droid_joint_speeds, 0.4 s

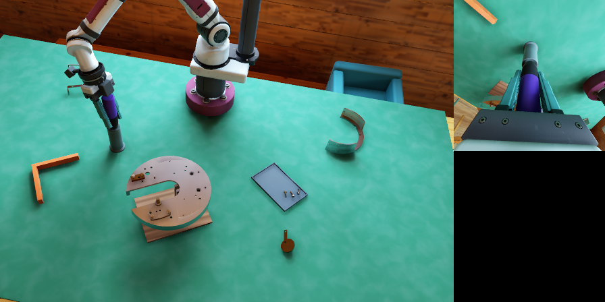R joints 49 29 105 0 64 -147, 284 -232 129, 10 26 -96, -94 35 0, 34. Camera 1067 175 1042, -63 -6 -77, -18 98 7

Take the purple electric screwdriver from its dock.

[0.00, -0.17, -0.10, -0.16, 0.32, -0.01, 1.00]
